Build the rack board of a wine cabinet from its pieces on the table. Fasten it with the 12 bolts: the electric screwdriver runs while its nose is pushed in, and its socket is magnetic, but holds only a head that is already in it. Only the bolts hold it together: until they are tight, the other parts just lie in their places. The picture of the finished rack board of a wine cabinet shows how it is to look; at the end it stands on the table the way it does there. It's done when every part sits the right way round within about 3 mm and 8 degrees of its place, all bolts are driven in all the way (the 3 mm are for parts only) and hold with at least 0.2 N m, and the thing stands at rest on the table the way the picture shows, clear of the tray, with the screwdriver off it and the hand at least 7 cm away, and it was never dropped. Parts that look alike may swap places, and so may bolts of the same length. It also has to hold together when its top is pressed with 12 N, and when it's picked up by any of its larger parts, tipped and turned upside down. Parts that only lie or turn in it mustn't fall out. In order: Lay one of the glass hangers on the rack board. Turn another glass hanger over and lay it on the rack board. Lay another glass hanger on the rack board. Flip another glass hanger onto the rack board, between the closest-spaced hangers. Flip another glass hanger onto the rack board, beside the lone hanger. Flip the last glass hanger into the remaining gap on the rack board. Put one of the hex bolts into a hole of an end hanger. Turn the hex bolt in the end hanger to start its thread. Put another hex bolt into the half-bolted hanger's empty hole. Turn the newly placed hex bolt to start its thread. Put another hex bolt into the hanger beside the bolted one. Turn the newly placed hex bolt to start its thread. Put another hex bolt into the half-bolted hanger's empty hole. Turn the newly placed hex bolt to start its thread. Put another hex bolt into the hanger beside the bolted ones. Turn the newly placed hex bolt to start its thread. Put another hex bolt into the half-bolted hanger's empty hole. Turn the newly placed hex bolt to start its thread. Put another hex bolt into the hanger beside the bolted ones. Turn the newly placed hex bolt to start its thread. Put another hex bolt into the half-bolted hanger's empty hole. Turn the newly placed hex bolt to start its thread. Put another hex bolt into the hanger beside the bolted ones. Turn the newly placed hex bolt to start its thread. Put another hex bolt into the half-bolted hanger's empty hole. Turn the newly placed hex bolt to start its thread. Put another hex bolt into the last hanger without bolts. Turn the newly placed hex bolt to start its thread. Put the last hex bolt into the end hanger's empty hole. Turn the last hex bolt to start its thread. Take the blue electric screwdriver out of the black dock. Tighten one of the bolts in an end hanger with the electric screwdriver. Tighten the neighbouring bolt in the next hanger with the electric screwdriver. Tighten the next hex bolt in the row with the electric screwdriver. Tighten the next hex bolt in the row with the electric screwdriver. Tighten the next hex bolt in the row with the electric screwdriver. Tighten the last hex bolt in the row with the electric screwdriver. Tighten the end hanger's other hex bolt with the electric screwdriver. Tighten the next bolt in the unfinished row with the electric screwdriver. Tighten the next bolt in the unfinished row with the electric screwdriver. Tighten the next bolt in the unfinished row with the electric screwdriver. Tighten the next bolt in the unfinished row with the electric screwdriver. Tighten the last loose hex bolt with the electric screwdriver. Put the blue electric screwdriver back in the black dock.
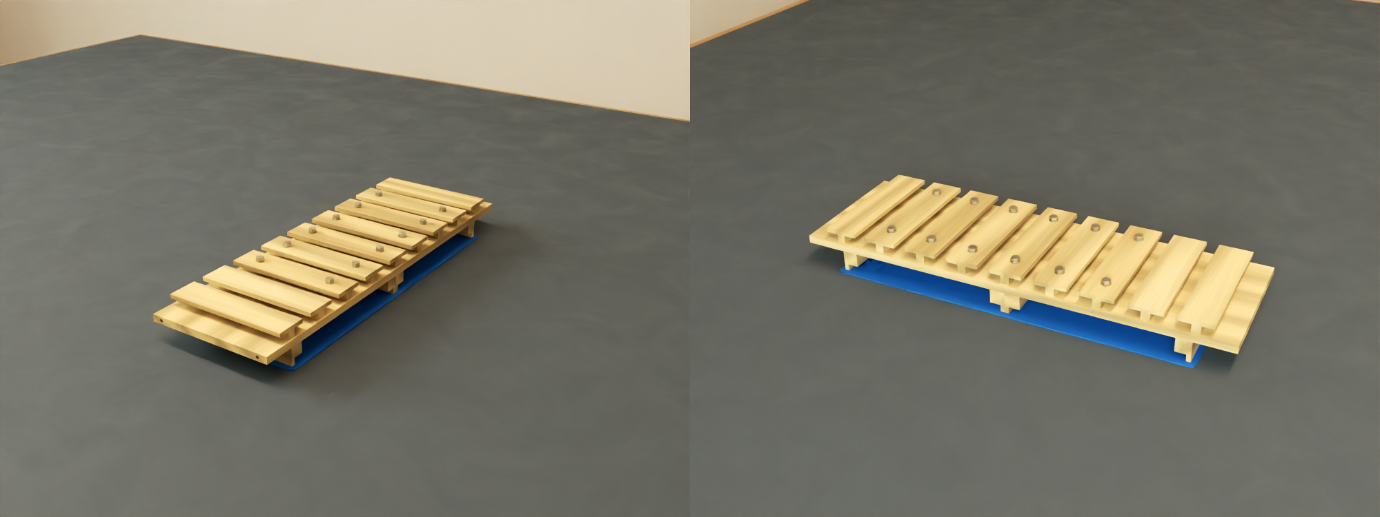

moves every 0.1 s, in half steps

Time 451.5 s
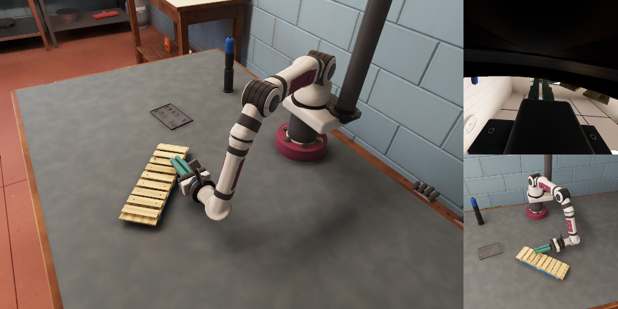C541 R464660431447512584416503446006

R500504500
R500504500
R500504500
R500504500
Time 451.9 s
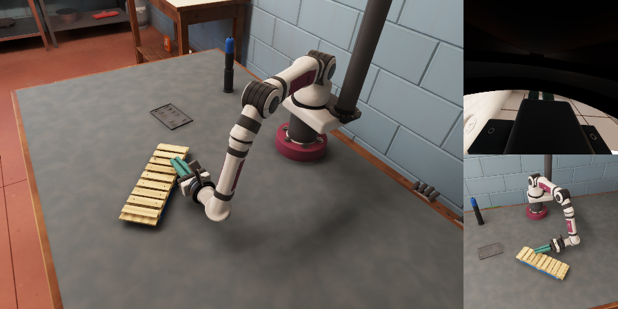C541 R464661431447512584416503446006

hold
hold
hold
hold
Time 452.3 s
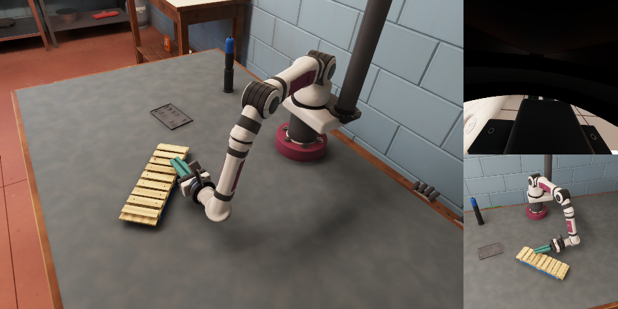C541 R464661431447512584416503446006

hold
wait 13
R500500500500500500515
R500500500500500500506
hold
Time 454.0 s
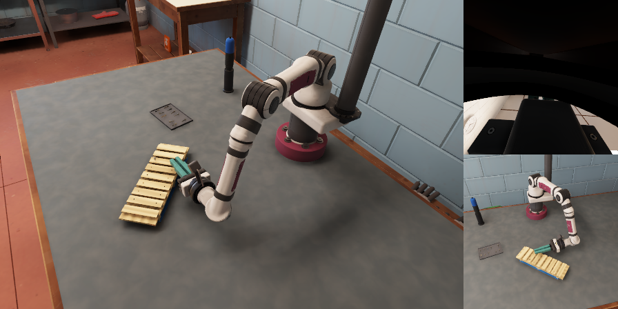C541 R464661431447512584416503446009

hold
hold
R500496500495500496500
R500490500485500490500
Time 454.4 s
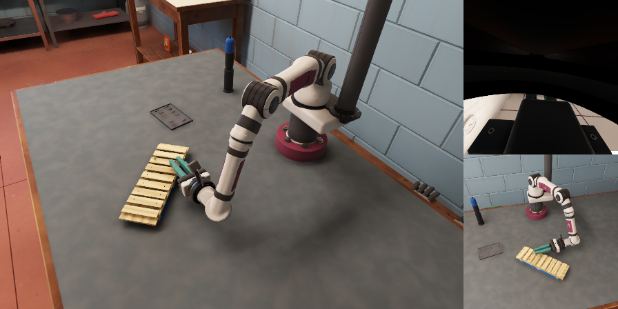C541 R464661431447513584416503446012

R500488500472502483500
R501492498464502477500
R501498498456502475500
R503502499451502471506
